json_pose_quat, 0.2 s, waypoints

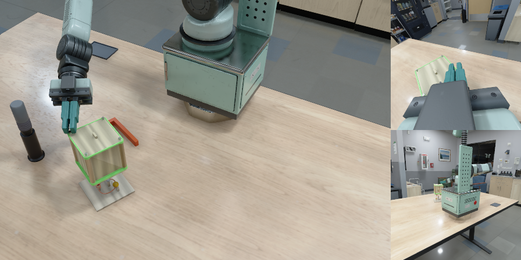R 475 -149 217, 79 53 -31, 56 -83 2, 6. Camera 950 440 893, -63 -34 -70, -48 88 1
{"arm": {"position": [0.475, -0.149, 0.217], "rotation": [0.167, -0.772, -0.242, -0.564], "gripper": 0.006}}

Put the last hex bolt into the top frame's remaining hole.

{"arm": {"rotation": [0.167, -0.772, -0.242, -0.563], "gripper": 0.000}}
